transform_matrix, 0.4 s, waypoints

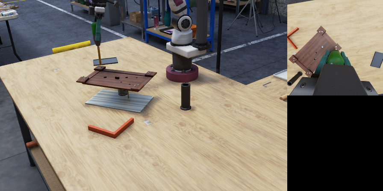R 419 -96 280, 20 -5 -98, -24 -97 0, 37. Camera 957 1205 667, -45 -77 -45, -84 53 -6
matrix: 0.949 -0.244 0.197 0.419 -0.240 -0.970 -0.045 -0.096 0.203 -0.005 -0.979 0.280; gripper: 0.037

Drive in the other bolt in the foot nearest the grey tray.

matrix: 0.949 -0.244 0.198 0.417 -0.240 -0.970 -0.045 -0.098 0.203 -0.005 -0.979 0.280; gripper: 0.027
